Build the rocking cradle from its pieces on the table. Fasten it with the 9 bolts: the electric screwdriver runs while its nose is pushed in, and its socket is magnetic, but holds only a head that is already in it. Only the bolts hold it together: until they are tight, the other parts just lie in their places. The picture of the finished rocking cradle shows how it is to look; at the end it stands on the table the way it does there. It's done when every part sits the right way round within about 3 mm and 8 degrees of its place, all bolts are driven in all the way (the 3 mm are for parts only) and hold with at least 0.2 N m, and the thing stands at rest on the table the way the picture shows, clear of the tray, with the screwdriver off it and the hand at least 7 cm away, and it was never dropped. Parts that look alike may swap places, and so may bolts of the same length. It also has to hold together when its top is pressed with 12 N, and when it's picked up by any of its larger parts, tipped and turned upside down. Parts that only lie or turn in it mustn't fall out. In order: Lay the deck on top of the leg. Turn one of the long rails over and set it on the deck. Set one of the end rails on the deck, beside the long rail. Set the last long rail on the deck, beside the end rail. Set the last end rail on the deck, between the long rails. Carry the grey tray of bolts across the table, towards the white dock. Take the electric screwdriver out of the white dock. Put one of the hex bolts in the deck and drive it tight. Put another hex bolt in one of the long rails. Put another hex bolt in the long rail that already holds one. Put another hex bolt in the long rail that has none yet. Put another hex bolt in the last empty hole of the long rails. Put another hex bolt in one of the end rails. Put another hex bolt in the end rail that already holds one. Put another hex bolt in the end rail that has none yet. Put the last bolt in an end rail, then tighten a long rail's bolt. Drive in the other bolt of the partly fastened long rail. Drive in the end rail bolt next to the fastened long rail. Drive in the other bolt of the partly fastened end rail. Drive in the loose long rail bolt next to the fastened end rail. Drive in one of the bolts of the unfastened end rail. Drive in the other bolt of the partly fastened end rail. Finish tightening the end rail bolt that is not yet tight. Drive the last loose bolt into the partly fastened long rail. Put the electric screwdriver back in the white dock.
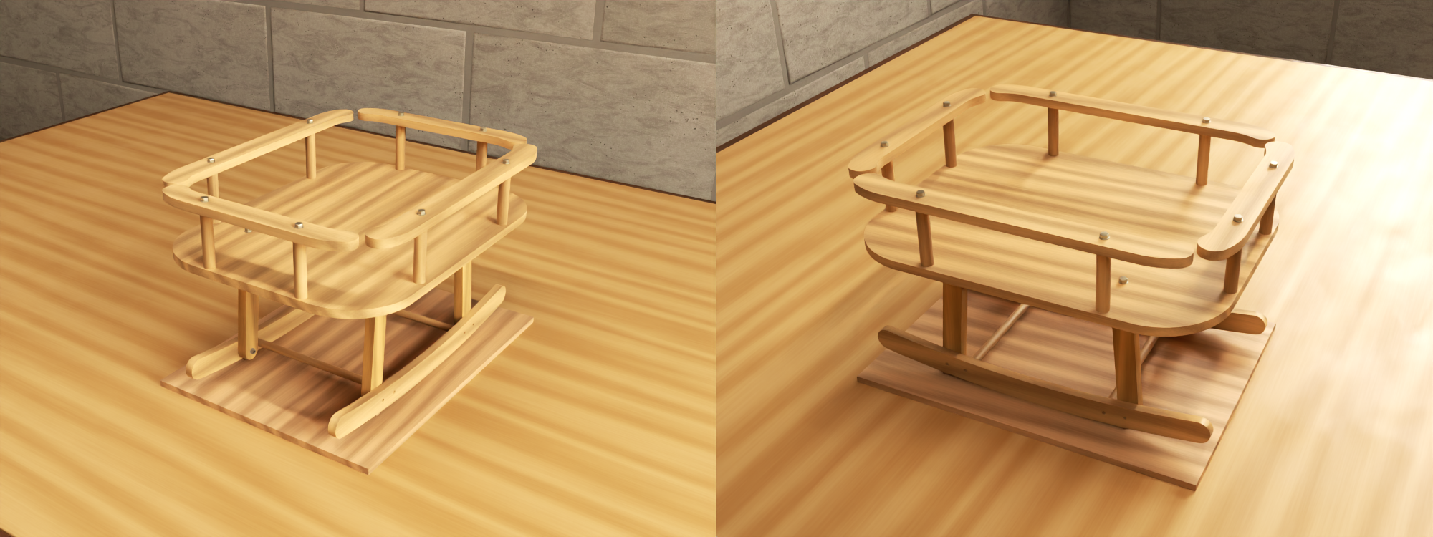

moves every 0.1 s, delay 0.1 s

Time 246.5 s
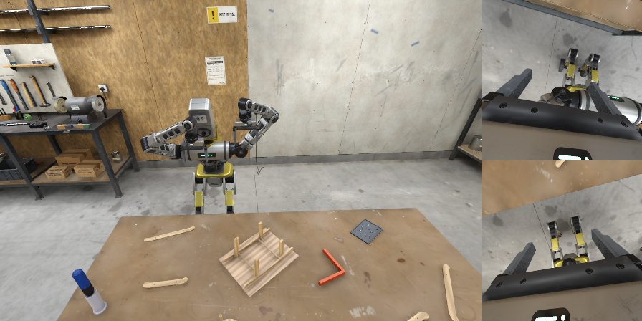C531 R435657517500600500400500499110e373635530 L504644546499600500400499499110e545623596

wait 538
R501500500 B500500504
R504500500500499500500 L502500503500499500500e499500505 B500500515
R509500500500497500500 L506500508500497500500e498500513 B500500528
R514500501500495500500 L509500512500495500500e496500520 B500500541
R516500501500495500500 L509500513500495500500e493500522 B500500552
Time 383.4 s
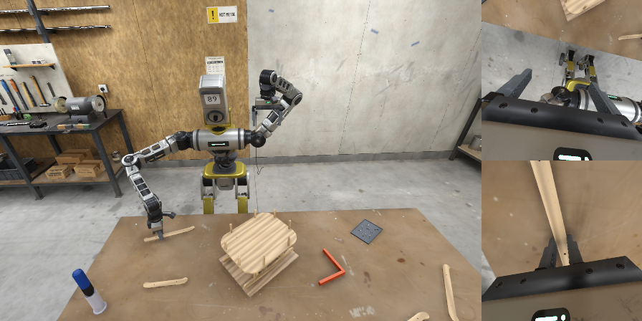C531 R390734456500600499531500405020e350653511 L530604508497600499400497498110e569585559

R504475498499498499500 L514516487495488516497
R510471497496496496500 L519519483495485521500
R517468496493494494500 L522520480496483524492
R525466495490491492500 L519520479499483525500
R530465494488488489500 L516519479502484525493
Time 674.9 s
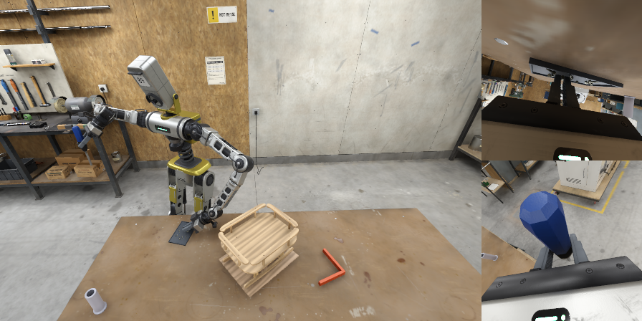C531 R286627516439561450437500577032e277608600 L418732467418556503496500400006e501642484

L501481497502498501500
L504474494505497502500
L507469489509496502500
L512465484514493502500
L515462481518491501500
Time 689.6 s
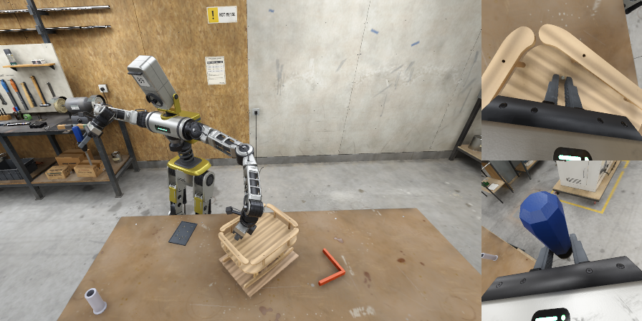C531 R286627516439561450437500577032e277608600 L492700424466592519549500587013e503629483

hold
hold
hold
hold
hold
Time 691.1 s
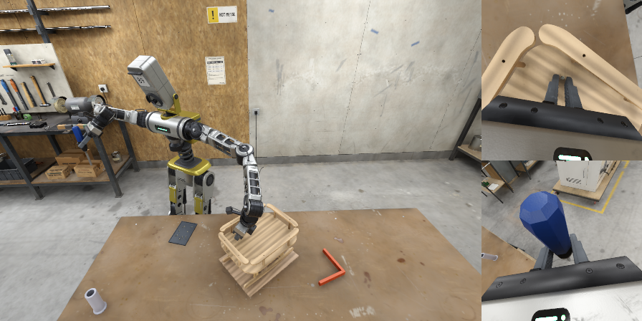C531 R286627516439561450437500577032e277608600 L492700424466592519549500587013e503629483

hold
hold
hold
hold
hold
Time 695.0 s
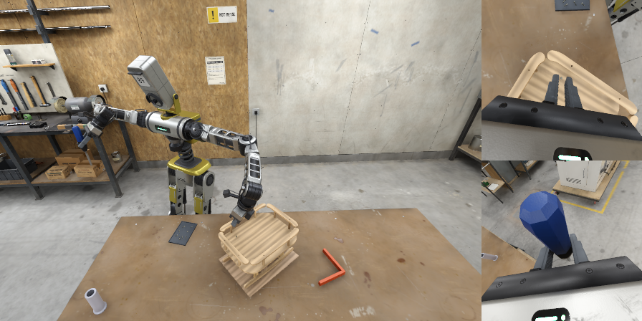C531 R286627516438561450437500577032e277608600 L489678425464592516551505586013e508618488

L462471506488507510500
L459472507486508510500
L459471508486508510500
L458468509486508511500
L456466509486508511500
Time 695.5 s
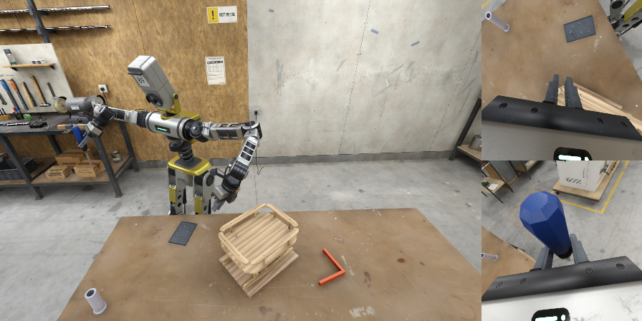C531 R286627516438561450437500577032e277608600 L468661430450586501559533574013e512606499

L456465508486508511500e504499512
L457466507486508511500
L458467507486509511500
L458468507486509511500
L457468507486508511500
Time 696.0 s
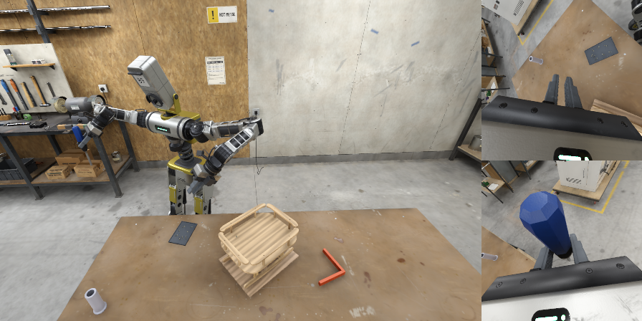C531 R286627516438561450437500577032e277608600 L444643435432573490559562551013e515604505

L456467507486508510500
L456467508486508510500
L458468510486508511500
L462471510487508510500
L467474509489507509500
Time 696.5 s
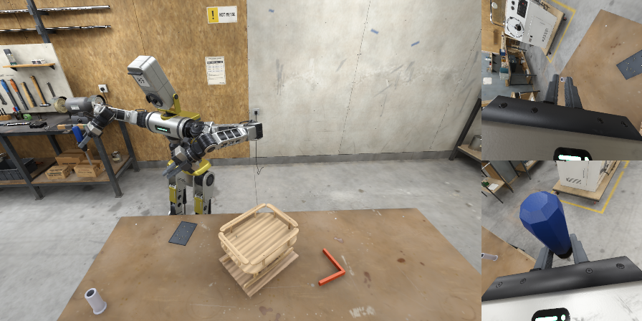C531 R286627516438561450437500577032e277608600 L420625440417554484550583523013e514608501

L475479507492505507500
L483486505495503505500
L491493502497502503500
L497497501
hold
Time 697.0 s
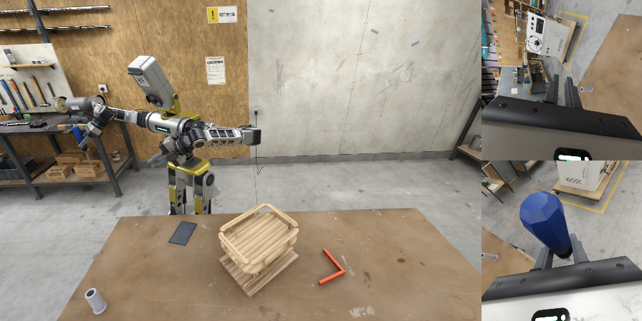C531 R286627516439561450437500577032e277608600 L408615444411542485542591507013e512612495

hold
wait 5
B500500501
R501499498 L502500500 B500500506
R503499494500499500500 L506500500500498500500 B500500514
R506499490500497500500 L511500501500497500500 B500500522
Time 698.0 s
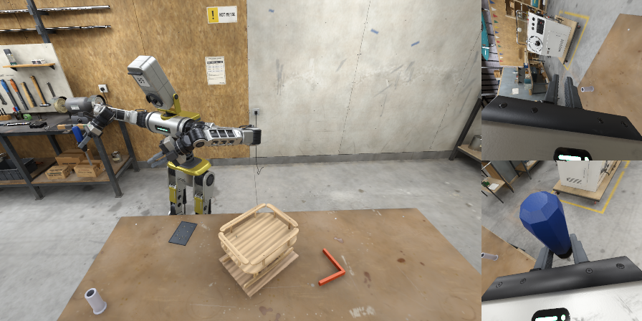C531 R287627515439561449436500577032e277607599 L409615444411542485541591507013e512612496

R508499488500497500500 L514500502500497500500 B500500529
R508499488500497500500 L515500502500497500500 B500500536
R508499488500496500500 L514500502500497500500e504497515 B500500543
R508499489500496500500 L513500503500497500500 B500500549
R508499490499497500500 L512500504500497500500 B500500555
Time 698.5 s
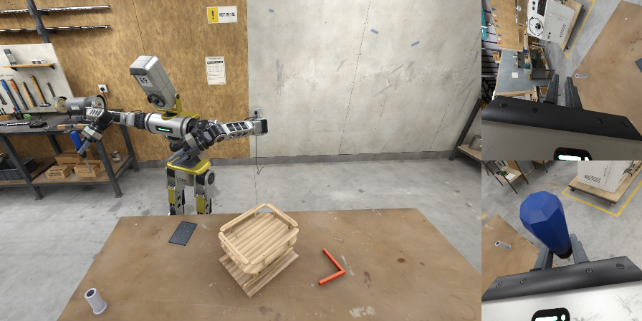C531 R298627495449561439423500564032e274606577 L431615447415542469539591515013e522608518

R508499491499498500500 L512500504500497500500 B500500561
R509499492500498501500 L511500504500498500500 B500500566
R509499493500497501500 L510500504500498500500 B500500570
R508499495 L508500504500498500500 B500500573
R506499497500498499500 L506500505500498499500e499502507 B500500576
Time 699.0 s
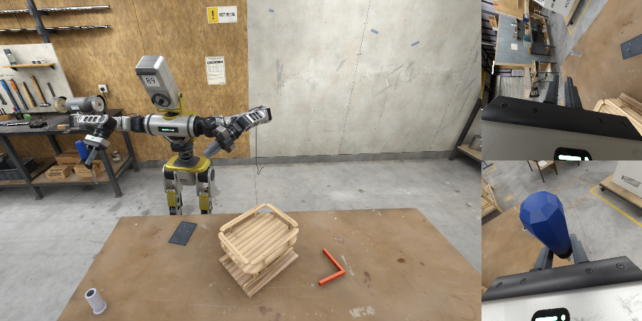C531 R324627467469561427408499539032e278604540 L465615460427542445533591525013e530606556

R506499497 L505500504 B500500579
R505499498500499500500 L504500504500499500500 B500500581
R504499498 L504500503 B500500581
R502498500499499500500 L502500503 B500500581
R501499501 B500500581
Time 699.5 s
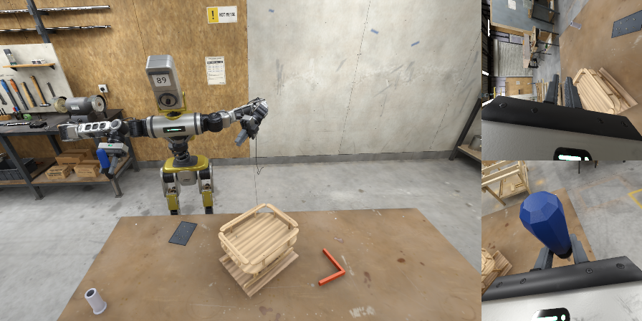C531 R361627446494561421400500507032e294604501 L497615486449542425524591535013e526607598

B500500580
R499499500 L499500499 B500500578
R497499500 L499500497 B500500575
R495499501500501500500 L498500496 B500500572
R494499501500502500500 L498500495500501500500 B500500568
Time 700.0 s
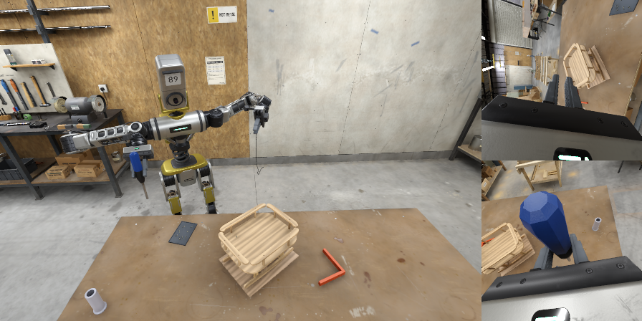C531 R399627439519561423403500476032e318604472 L517615518474542413512591540013e511607633

R493498501500502500500 L498500494500502500500 B500500563
R492499500500502500500 L498500493500502500500 B500500558
R490499499500502500500 L497500491500502500500 B500500553
R489499499500502500500 L497500490500502500500 B500500546
R488499498500502500500 L498500489500503500500 B500500540
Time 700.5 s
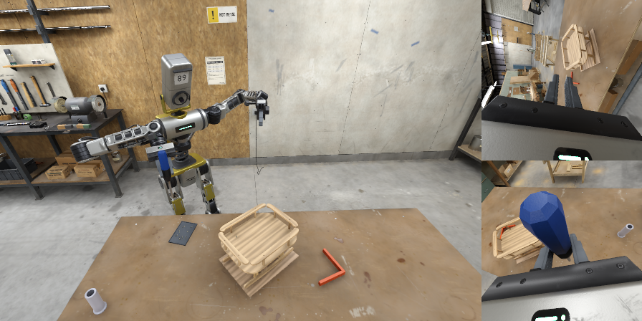C531 R426627441534561428410500457032e341605455 L525615542493542410503591542013e497607654

R488499497500503500500 L498500488500503500500 B500500533
R487499497500503500500 L498500488500503500500 B500500526
R486499497499503500500 L498499487500503500500 B500500518
R485499497499504500500 L498500486500503500500 B500500510
R486499497500504500500 L498500486500503500500
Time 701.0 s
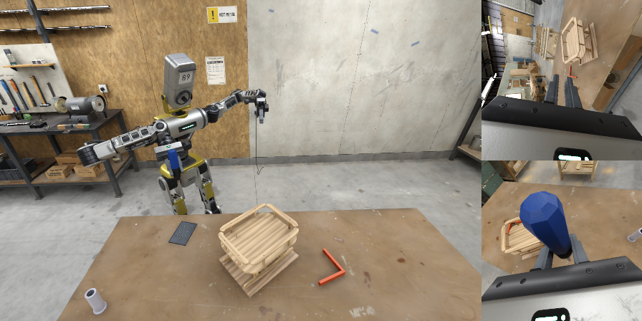C531 R434627443538561431413500451032e349606450 L527615550498542409501591542013e493609660

R487499497500503500500 L498500487500503500500
R490499498500502500500 L498500491500502500500
R495499499 L499500496500501500500
R498499500
L500500500
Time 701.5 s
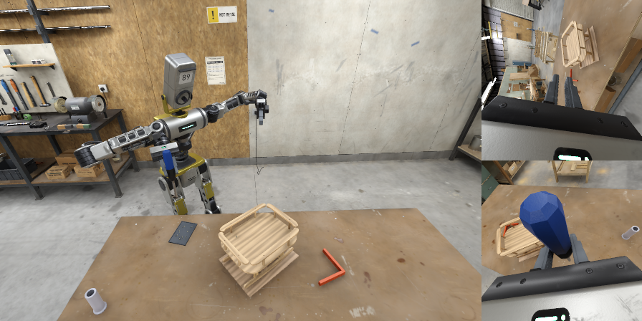C531 R429627442535561429411500455032e345608451 L526615544495542410502591542013e499612657

hold
hold
L500500499
hold
L500500501
hold
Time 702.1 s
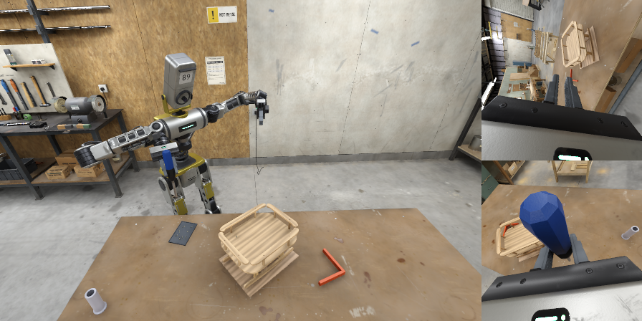C531 R428627441535561429411500455032e345608451 L526615544495542410502591542013e499612656

hold
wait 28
R502499500500501500500
R507498499500503500500
R515497497500505500500
R525497494500508500500
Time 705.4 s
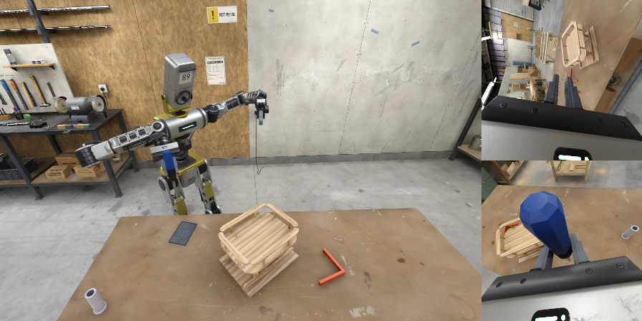C531 R430627441534561428410500457032e347607450 L525615544495542410503591542013e499612657

R535497492499510500500
R542499491499511500500
R545501490499513499500e559486500
R545504490500514499500e557479507
R545507489500515499500e556478513
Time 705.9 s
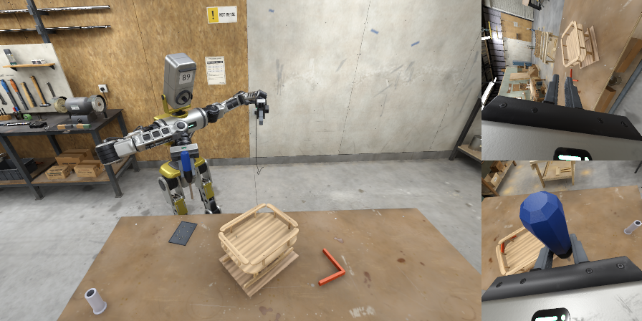C531 R449627436519561423403499476032e375600446 L526615544495542410502591542013e499612657

R544511487499516499500e557483518
R543515486499516500500
R542517486499516500500
R541521487500514499500
R539523488500512499500
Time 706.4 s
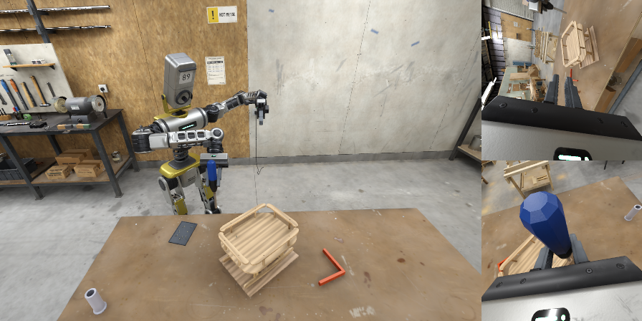C531 R473634428494560420400499507032e407596455 L526615544495542410502591542013e498612657

R534526489499510499500
R526529492499507500500
R517531494500504500500
R508530495500502499500
R502528496
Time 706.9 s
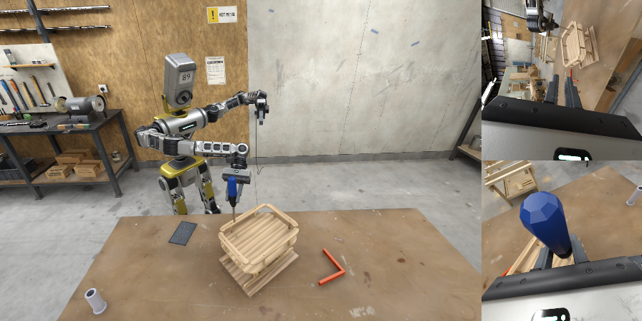C531 R490650422480560423403500524032e429609468 L526615544495542410502591542013e498612657

R499525498
R499520500
R500513501
R500508501
hold
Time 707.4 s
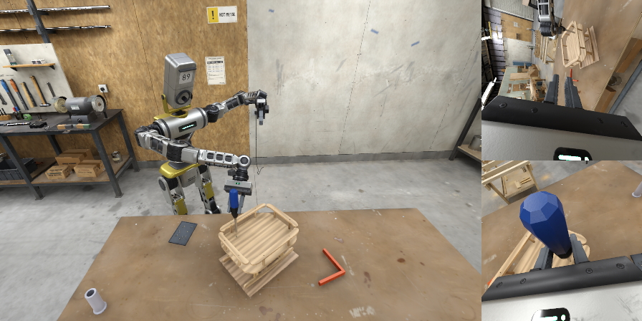C531 R490663422480560423403500525032e430616469 L526615544495542410502591542013e498612657

hold
hold
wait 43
R500500500
R500501500
R501503500
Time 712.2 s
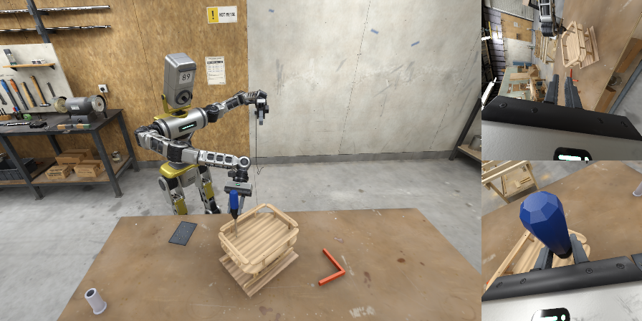C531 R490664422481561423403500525032e430616469 L526615544495542410502591542013e498612657

R500504500
R500505500
R499505499
R499504499
R499502500
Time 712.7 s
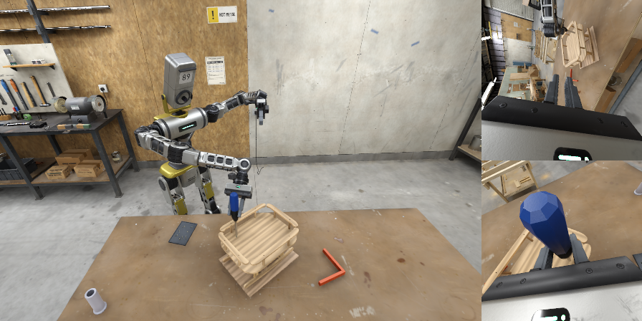C531 R490666421480560423403500525032e430618469 L526615544495542410502591542013e498612657

R500501500
R500500500
hold
R500499501
hold
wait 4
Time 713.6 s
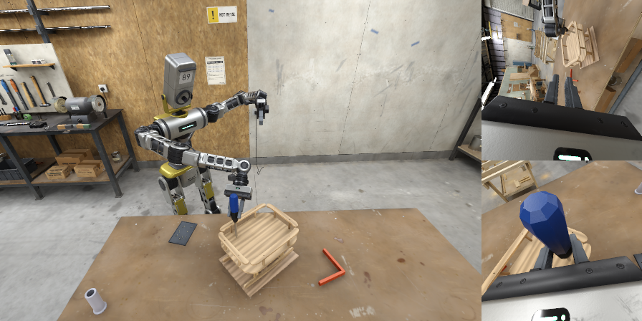C531 R490668421481561423403500525032e430618469 L526615544495542410502591542013e498612657

hold
hold
hold
hold
R499499501
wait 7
R500499501
hold
hold
R501499501
hold
hold
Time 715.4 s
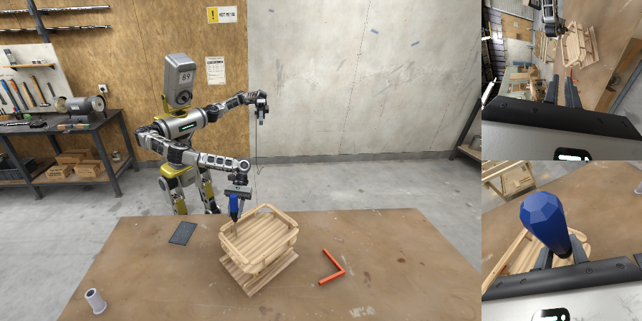C531 R490668421480560423403500525032e430618469 L526615544495542410502591542013e498612657

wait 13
R500500500
R500501500
R500501500
hold
R500500501
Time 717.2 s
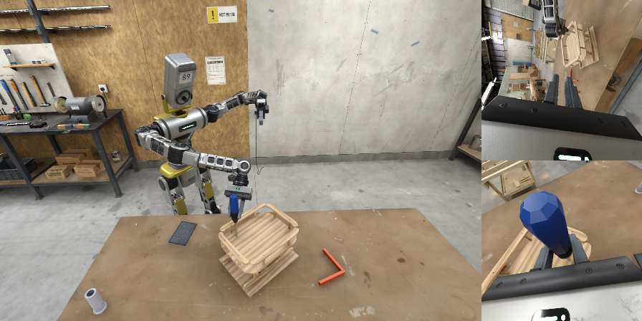C531 R490668421481560423403500525032e430619469 L526615544495542410502591542013e498612657

hold
R500500500
hold
R499500501
hold
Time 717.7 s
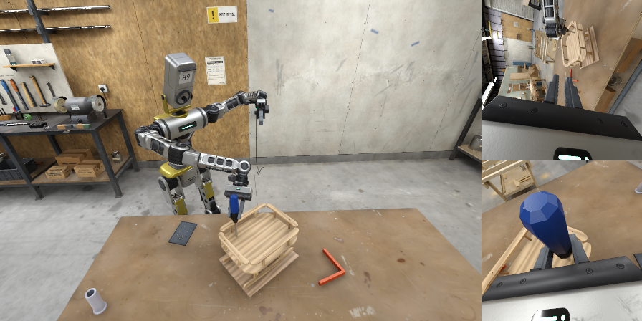C531 R490669421481561423403500525032e431619469 L526615544495542410502591542013e498612657

hold
R500499500
R501499499
hold
hold
R500499501499500500500
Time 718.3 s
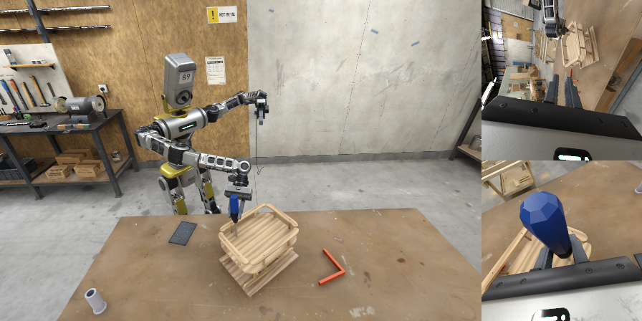C531 R490669421480561423403500525032e431619469 L526615544495542410502591542013e498612657

hold
R500499500
hold
hold
hold
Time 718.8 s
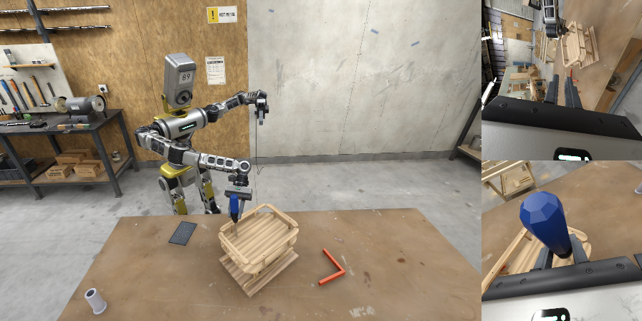C531 R490669421480560423403500525032e431619469 L526615544495542410502591542013e498612657

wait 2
R500500500
hold
R500502500
hold
R500503500
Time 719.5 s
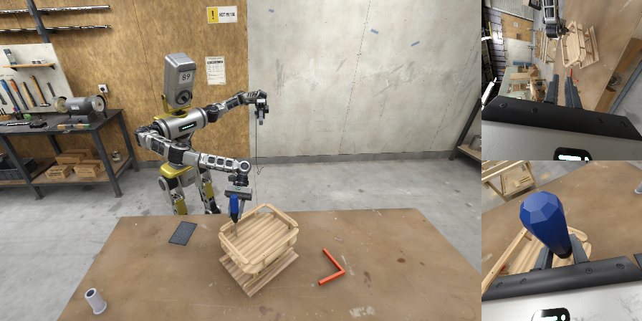C531 R490669421480560423403500525032e431619469 L525615545495542410502591542013e498612657

R500504499
R500504499
R500504499
R500505499
R500505499
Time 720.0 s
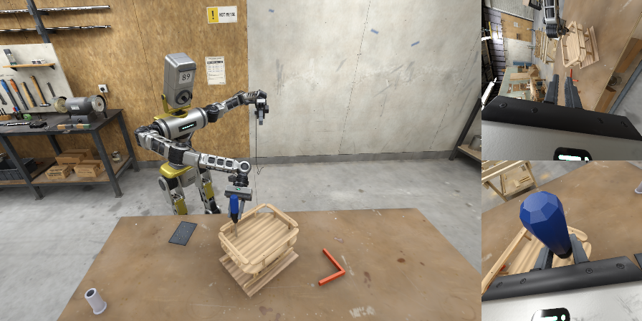C531 R490669421480560423403500525032e431619470 L525615545495542410503591542013e498612657

R500506500
hold
R499505500
hold
hold
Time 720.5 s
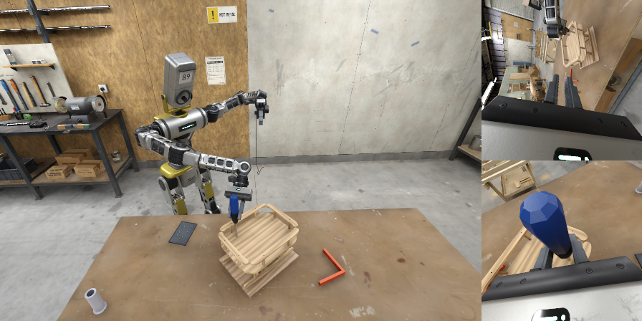C531 R490670421481560422403501525032e431620470 L525615545495542410503591542013e498612657

hold
hold
hold
hold
hold
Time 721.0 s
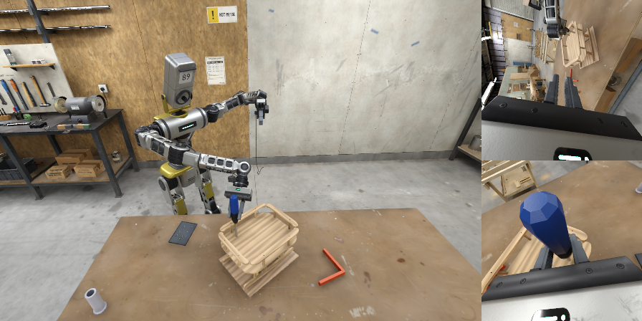C531 R490670421481560422403501525032e431620469 L525615545495542410502591542013e498612657

hold
hold
R499505499
hold
R500506499
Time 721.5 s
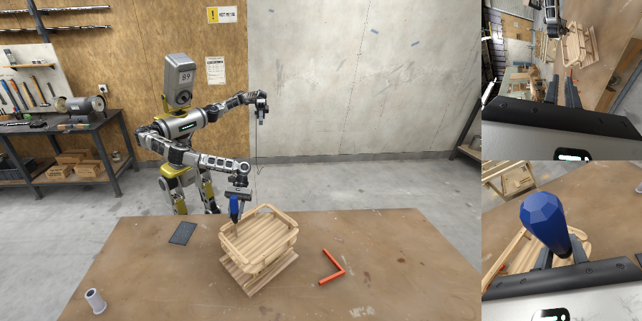C531 R490670421481560422403501525032e431620469 L525615545495542410503591542013e498612657

hold
R500506499
R500507499
R500507499
R500508499
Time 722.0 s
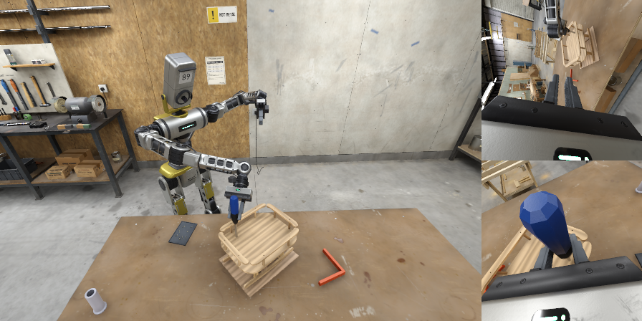C531 R490670421480560422403500525032e431620470 L525615545495542409503591542013e498612657

hold
hold
hold
hold
hold
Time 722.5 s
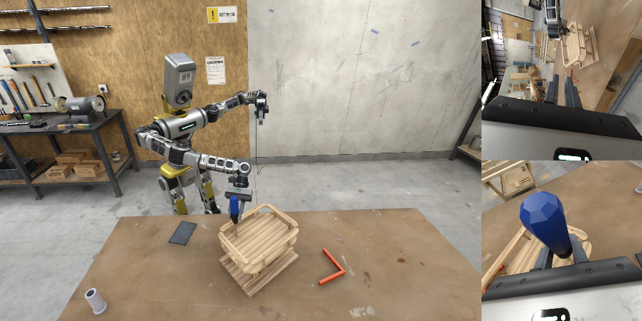C531 R490670421480560422403500525032e431620470 L525615545495542409503591542013e498612657

hold
hold
hold
hold
hold
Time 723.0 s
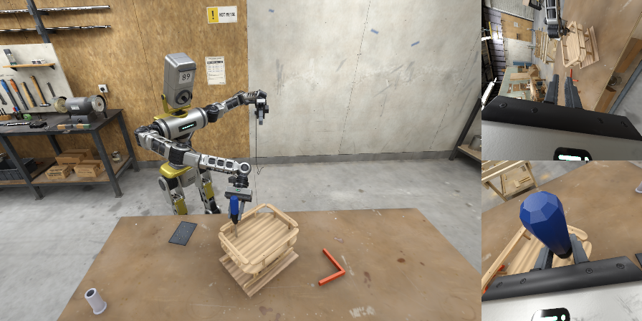C531 R490671421480560422403500525032e431620470 L525615545495542410503591542013e498612657

hold
hold
hold
hold
hold
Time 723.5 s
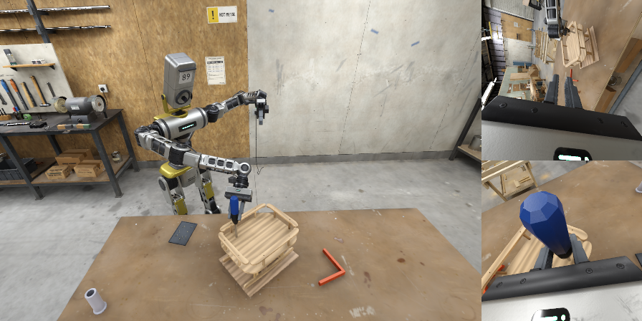C531 R490671421480560422403500525032e431621470 L525615545495542410503591542013e498612657

hold
hold
hold
hold
hold
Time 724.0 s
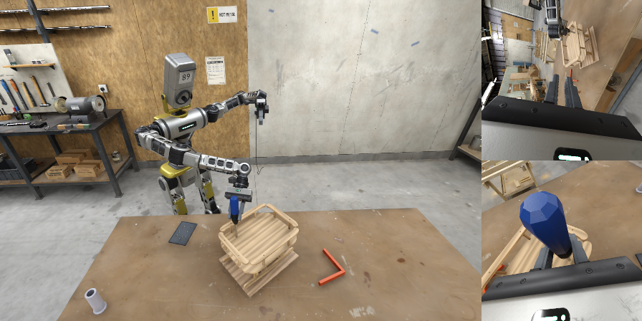C531 R490671421481560422403500524032e431621470 L525615545495542410503591542013e498612657

hold
hold
hold
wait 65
R500505499500498500500
R501504499500494500500
